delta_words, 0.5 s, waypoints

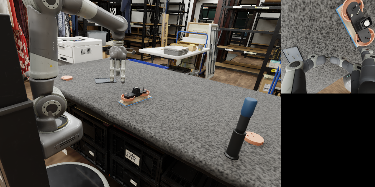R -118 314 997, 0 100 4, 10 4 -99, 9, tips 0 -18 158, 30 103 173, 0 15 160, -30 103 172. Base. Camera 427, 3 40 92, 100 -7 0

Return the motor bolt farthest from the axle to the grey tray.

R left 124 down 47 away 138 tipnear 8 tipright 1 close 9t500503498i500500500m500495498r500500500
